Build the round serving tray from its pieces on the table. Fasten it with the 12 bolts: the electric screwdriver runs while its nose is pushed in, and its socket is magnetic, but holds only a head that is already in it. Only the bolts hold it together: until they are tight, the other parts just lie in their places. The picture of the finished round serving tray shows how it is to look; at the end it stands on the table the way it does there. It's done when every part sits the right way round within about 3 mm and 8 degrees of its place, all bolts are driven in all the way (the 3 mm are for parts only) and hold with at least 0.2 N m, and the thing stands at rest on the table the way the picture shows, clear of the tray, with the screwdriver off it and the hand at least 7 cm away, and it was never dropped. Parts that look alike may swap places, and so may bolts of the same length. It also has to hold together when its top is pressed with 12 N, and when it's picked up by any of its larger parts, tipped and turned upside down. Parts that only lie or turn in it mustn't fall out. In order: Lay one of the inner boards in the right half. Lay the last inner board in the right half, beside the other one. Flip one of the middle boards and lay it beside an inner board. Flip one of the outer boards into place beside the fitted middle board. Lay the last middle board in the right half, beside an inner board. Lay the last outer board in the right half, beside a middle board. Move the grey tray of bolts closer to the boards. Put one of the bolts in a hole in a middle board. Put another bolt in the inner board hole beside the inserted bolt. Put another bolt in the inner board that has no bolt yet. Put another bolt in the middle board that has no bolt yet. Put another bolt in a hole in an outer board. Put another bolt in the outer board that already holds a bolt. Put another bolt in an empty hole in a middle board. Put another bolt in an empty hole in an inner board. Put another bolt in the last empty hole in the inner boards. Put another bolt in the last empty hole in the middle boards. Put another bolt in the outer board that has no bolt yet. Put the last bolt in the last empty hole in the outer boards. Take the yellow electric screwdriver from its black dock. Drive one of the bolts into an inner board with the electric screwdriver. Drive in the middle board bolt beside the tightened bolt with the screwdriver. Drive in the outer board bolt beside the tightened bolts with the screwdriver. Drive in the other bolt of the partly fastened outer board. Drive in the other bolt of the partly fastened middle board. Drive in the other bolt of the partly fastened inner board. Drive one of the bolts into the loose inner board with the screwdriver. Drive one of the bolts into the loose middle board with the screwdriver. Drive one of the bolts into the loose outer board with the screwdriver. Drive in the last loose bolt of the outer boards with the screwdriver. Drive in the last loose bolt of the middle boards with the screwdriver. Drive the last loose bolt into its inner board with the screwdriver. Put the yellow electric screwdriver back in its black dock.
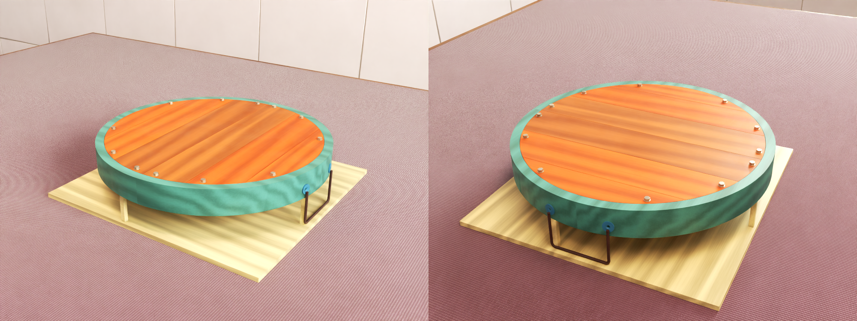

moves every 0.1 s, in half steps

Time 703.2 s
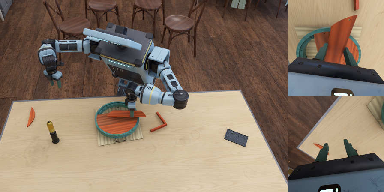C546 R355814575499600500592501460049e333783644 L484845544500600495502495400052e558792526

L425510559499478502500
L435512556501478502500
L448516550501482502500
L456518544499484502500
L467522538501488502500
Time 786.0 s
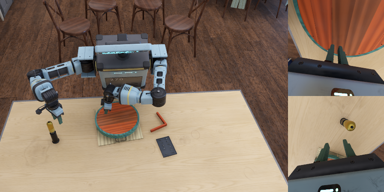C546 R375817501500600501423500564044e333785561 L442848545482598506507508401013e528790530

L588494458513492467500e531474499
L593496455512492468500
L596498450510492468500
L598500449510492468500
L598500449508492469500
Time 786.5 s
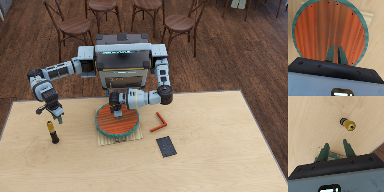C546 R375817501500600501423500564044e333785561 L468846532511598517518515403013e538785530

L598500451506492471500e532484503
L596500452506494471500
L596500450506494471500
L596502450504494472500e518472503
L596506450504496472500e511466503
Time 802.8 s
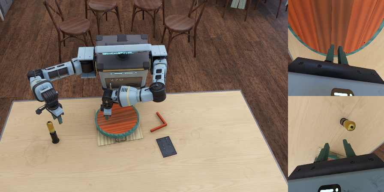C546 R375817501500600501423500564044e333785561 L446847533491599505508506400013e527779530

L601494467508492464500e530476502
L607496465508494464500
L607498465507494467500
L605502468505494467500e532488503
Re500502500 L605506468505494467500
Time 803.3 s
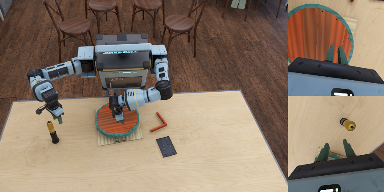C546 R375817501500600501423500564044e333784561 L475846524522597513517509402013e536775530

L603508466504494470500e528492502
L603510466504494470500
L602500465502496470500
L605508468504496470500e522496504
Re500498500 L603510466503496468500
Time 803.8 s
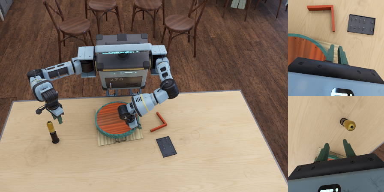C546 R375817501500600501423500564044e333784561 L503848514548586518524507403013e544773531

L598516466501496468500
L597524468501496468500e510514499
L594524467502496470500
L588538473502498472500
L571546478501500481500
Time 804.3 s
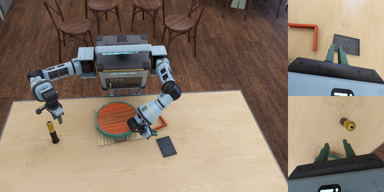C546 R375817501500600501423500564044e333786561 L530855506569569523529502404013e547778531

L552554485499500490500
L533558491e498534499
L515556494
L505548496
L500540500
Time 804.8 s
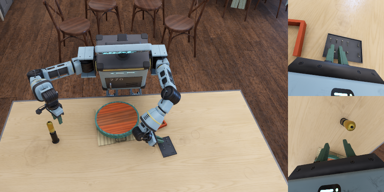C546 R375817501500600501423500564044e333785561 L538869503572566523530501404013e546788531

L499528498
L500520500
hold
L501506502
hold
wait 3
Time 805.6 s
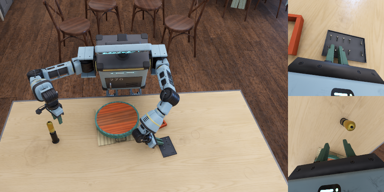C546 R375817501500600501423500564044e333785561 L538873503572565522529500404013e545791531

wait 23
L501506502501500502487
hold
hold
hold
hold
hold
hold
hold
hold
hold
hold
hold
hold
L501498502
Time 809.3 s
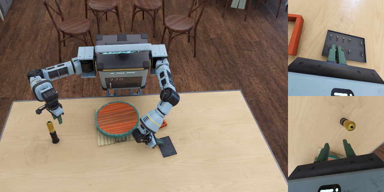C546 R375817501500600501423500564044e333785561 L538873503572566522529500404006e545791531

L498472501
L494440500499500504500e513452502
L478422504501500516500
L463422509502502529500
L449438512504504534500
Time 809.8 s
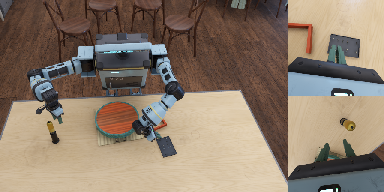C546 R375817501500600501423500564044e333784561 L532856504561576521527505404006e552779532

L438452516502506537500
L423466520502506537500e517474508
L411476523500506537500
L401480526500506535500
L399480527500506535500e494494500
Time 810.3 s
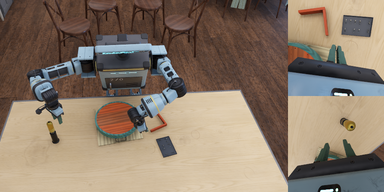C546 R375817501500600501423500564044e333785561 L509848510533592519518514403006e556773534

L396490530500506535500
L392494529498506536500
L390496529497506534500e477512492
L387492528495506533500
L390494529494506531500
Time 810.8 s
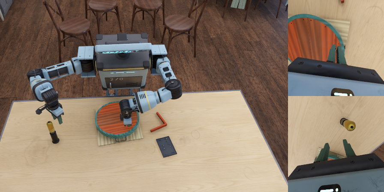C546 R375817501500600501423500564044e333784561 L478846518503599515507514401006e550775532

L390498529495508533500e466516491
L391502527495508533500
L391504527493506533500
L391504527491506534500e463524494
L396504528491508534500
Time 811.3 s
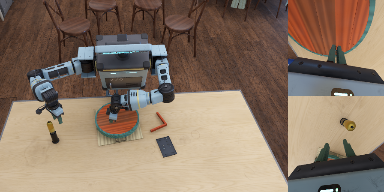C546 R375817501500600501423500564044e333785561 L448846526474596509497508400006e539781530

L409506524492506531500
L426508517492506529500
L441512513491504527500e487524499
L453518511493504521500
L465524508495502512500
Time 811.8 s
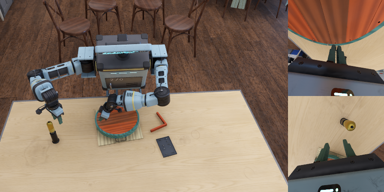C546 R375817501500600501423500564044e333785561 L431849531453588505491500400006e533788529

L476528505
L488526503
L498518501
L502510499
hold
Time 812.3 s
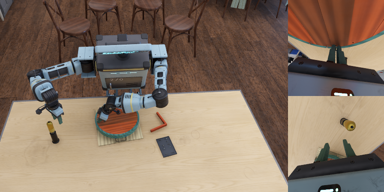C546 R375817501500600501423500564044e333785561 L428854531452588504491499400006e531792530

L500500500
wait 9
L500502500
L498504499
L498506499
hold
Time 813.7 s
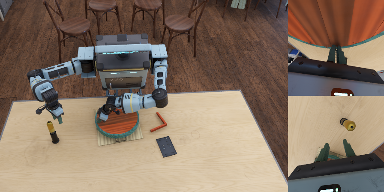C546 R375817501500600501423500564044e333785561 L428855531452588504491499400006e530793530

L502504499
L504504499
L506504500500500500500
hold
L503504503
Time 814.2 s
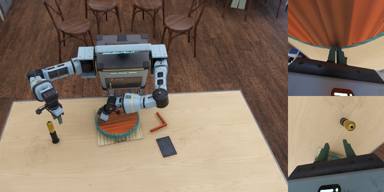C546 R375817501500600501423500564044e333785561 L429855531451587504491499400006e531793530

L502504506
hold
L497504503
hold
L496504499
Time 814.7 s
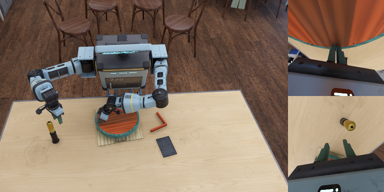C546 R375817501500600501423500564044e333785561 L428855531451587504491499400006e531793530

L498502499
L499500498
L501500498
L502500499
hold
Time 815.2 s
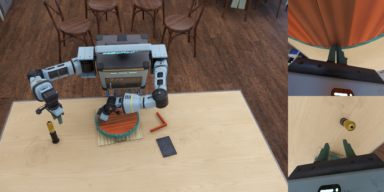C546 R375817501500600501423500564044e333785561 L428855531451587504491499400006e531793530

L501500502
hold
L500502500
hold
hold
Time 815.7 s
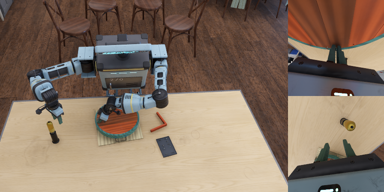C546 R375817501500600501423500564044e333785561 L428856531451587504491499400006e531794530

hold
hold
hold
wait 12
L500500500500500500514
L500500500500500500507
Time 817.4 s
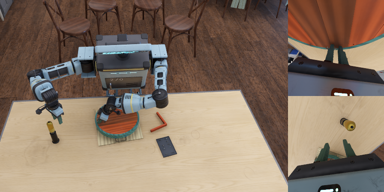C546 R375817501500600501423500564044e333785561 L428856531452587504491499400020e531794530

hold
hold
L504492499
L515472494499496502500
L537460490498490507500e550474500
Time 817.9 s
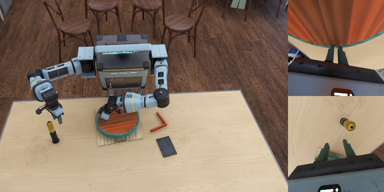C546 R375817501500600501423500564044e333785561 L431852530450587502494498400013e533792530

L566468485497484511500
L590482480497482511500
L600490478499484511500
L600492478498488509500e609498533
L598496480498490507500
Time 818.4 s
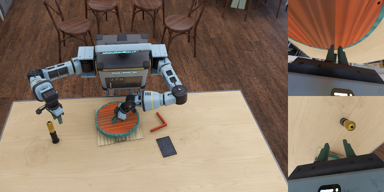C546 R375817501500600501423500564044e333785561 L456847525442581492508496400013e561790535

L597500483500490508500
L598504485500490508500e596504554
L597500483498490507500
L596498481500490506500
L596498479500490506500
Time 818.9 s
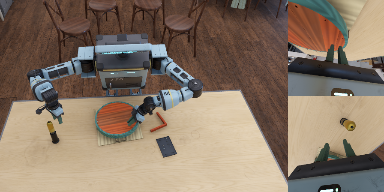C546 R375817501500600501423500564044e333785561 L483847520438577485519496402013e587791551

L596502479500490506500e570498571
L597504476500492506500
L597504474498492509500
L597506476500492508500
L600506478500490506500e539502570
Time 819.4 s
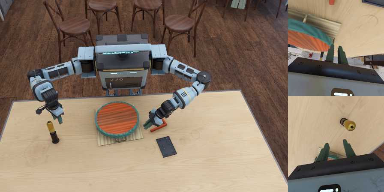C546 R375817501500600501423500564044e333785561 L510848514434572480527498404013e604792571

L602510477500490506500
L602516477498492509500
L598524478498492509500
L591528478500492508500
L582536481500492506500
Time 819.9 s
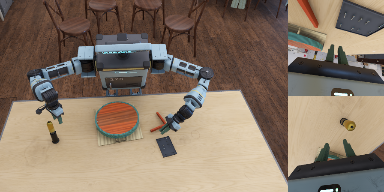C546 R375817501500600501423500564044e333784561 L537854508430566474535500406013e610795587

L568548485
L552556487e498514499
L531556491500500500500
L513552494
L504548499
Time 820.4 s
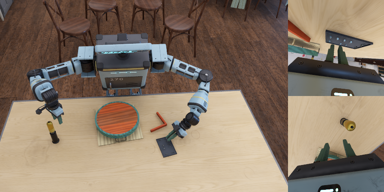C546 R375817501500600501423500564044e333784561 L547868505430565473536500407013e610800587

L502538501
L500528500
L498518501
hold
L501504502
hold
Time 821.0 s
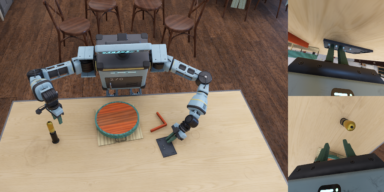C546 R375817501500600501423500564044e333784561 L547873505430565472536499407013e609803586

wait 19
L501504502500500500487
hold
hold
L500504500
hold
hold
hold
hold
hold
hold
hold
L500500500
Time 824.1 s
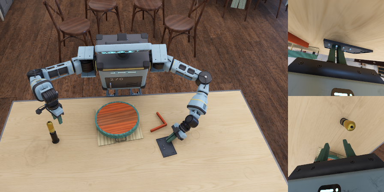C546 R375817501500600501423500564044e333784561 L547873505429565472536499407006e609803586

L500480500
L500452500502498499500e508472506
L494438500511494501500
L486438502523488502500
L480450502530484502500
